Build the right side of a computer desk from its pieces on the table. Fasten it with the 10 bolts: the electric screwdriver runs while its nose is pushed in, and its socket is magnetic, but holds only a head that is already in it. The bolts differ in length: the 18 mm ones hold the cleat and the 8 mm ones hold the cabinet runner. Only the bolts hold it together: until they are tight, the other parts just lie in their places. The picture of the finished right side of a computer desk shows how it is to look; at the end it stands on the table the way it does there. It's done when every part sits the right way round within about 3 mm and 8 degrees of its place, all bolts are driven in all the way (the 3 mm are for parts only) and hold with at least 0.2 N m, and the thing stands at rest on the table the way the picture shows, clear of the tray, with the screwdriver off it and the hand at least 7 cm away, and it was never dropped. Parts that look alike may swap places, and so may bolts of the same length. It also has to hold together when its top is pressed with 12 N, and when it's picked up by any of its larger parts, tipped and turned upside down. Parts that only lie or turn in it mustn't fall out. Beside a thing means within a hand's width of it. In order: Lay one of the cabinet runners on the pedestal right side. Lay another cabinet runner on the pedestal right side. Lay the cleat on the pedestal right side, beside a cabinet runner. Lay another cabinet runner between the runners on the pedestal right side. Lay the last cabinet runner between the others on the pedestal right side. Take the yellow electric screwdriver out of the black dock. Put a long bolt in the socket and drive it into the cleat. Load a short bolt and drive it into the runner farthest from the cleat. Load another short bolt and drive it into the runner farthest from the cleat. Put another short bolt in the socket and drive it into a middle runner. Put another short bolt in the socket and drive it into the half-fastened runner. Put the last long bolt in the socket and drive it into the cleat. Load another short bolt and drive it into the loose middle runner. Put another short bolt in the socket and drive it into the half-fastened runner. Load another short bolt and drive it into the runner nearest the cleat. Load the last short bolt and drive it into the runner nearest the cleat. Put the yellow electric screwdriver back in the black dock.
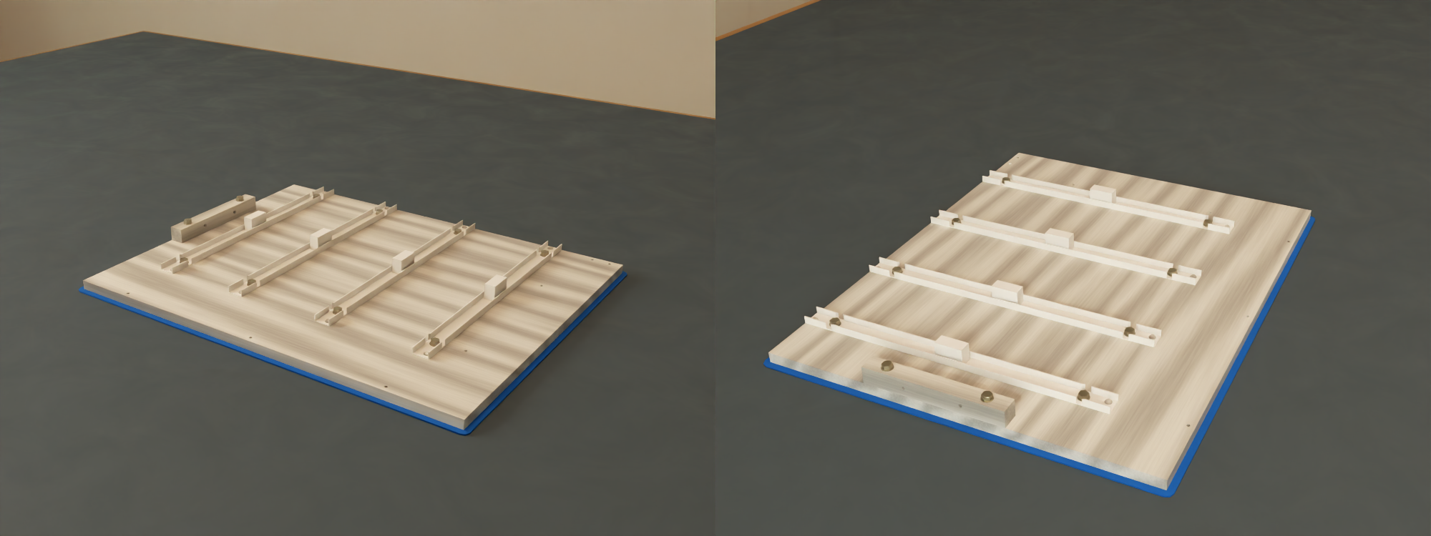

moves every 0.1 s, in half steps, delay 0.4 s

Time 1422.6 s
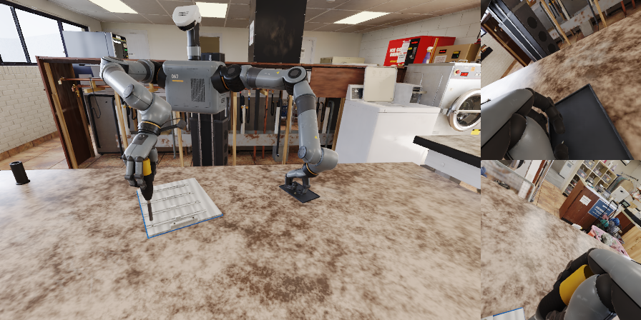C522 R432575398501600495471496404027t517527623i526571625m506570624r486542556e378502484 L560616454499600503564503423005t517468608i525439609m506456575r487460567e557508492

Ri500482495m499483493 L499490502
Ri500482495m499483493
Ri500482495m499483493
Ri500482495m499483493
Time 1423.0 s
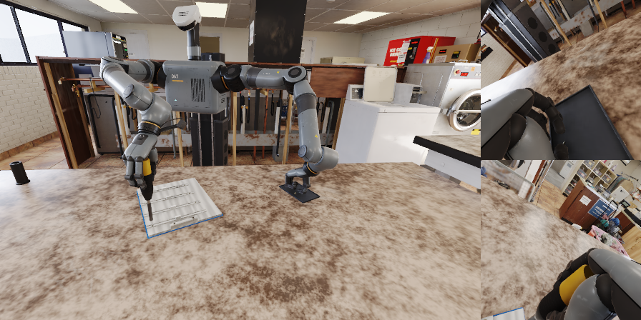C522 R432575398501600495471496404027t517527623i526571625m506570624r486542556e378502484 L561614454499600502564503423005t517468608i525439609m506456575r487460567e557507493

Ri500482495m499483493
Ri500482495m499483493
Ri500482495m499483493
Ri500482495m499483493
Ri500482495m499483493
Ri500482495m499483493
Ri500482495m499483493
Ri500482495m499483493
Ri500482495m499483493
Ri500482495m499483493
Ri500482495m499483493
Ri500482495m499483493
Ri500482495m499483493
Ri500482495m499483493
Ri500482495m499483493
Ri500482495m499483493
Ri500482495m499483493
Ri500482495m499483493
Ri500482495m499483493
Ri500482495m499483493
Rt505533487i500482495m499483493
Ri500482495m499483493
Ri500482495m499483493
Rt504533487i500482495m499484493
Ri500482495m499484493
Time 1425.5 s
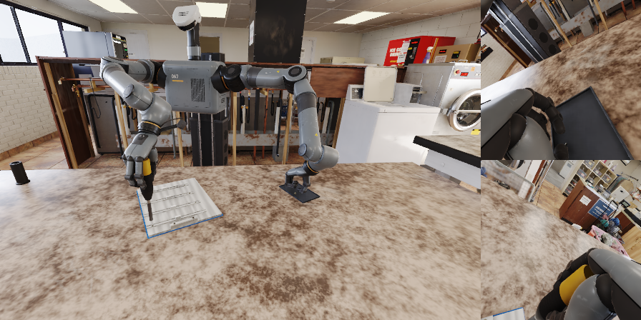C522 R432575398501600495471496404027t517527623i526571625m506570624r486542556e378502484 L561614454499600502564503423005t517468608i525439609m506456575r487460567e557507493

Ri500482495m499484494
Ri500482495m499484494
Ri500482495m499484494
Ri500482495m499484493
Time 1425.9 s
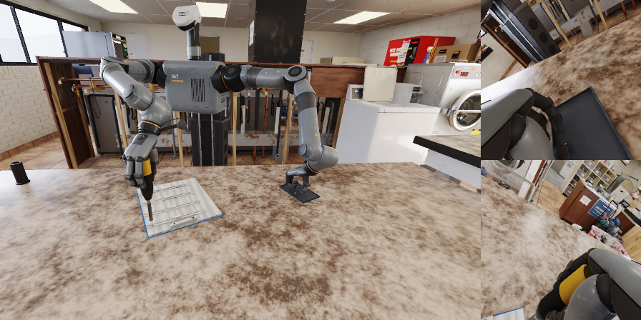C522 R432575398501600495471496404027t518527623i526571625m506569624r486542556e378502484 L561614454499600502564503423005t517468608i525439609m506456575r487460567e557507493

Ri500482495m499484493
Ri500482495m499484493
Ri500482495m499484494
Ri500482495m499484494
Ri500482495m499484494
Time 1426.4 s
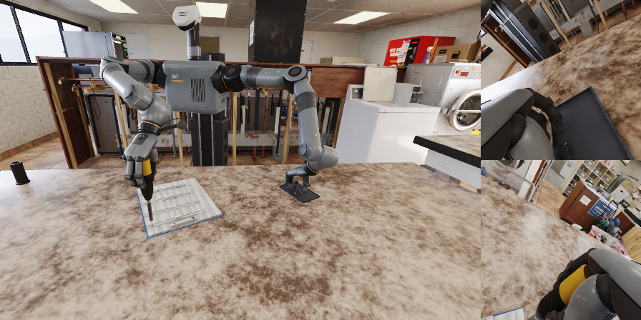C522 R432575398501600495471496404027t518527623i526571625m506570624r486542556e378502484 L561614454499600502564503423005t517468608i525439609m506456575r487460567e557507493

Ri500482495m499484494
Ri500482495m499484493
Rt503533487i500482495m499484493
Ri500482495m499484493
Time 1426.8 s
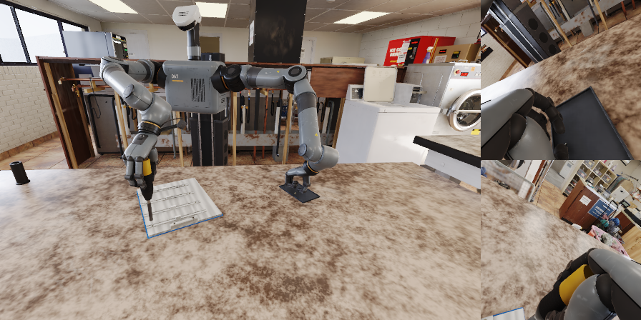C522 R432575398501600495471496404027t518527623i526571625m506570624r486542556e378502484 L561614454499600502564503423005t517468608i525439609m506456575r487460567e557507493

Ri500482495m499484494
Ri500482495m499484494
Rt504533487i500482495m499484494
Ri500482495m499483493
Ri500482495m499483493
Ri500482495m499483493
